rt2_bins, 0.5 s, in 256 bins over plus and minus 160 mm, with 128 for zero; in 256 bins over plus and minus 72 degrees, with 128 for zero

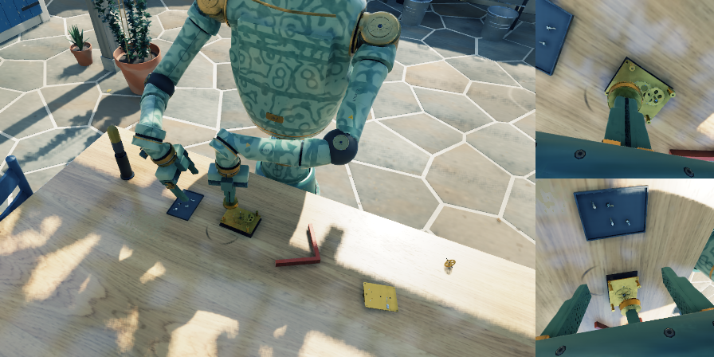R 426 -154 132, -22 32 -92, -96 -23 15, 90. L 401 -29 108, -1 0 -100, -35 94 0, 3. Base. Camera 1052 358 983, -64 -26 -72, -41 91 3

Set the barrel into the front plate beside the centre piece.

0 128 128 128 128 128 128 47 127 130 111 128 128 128 255 128 128 128
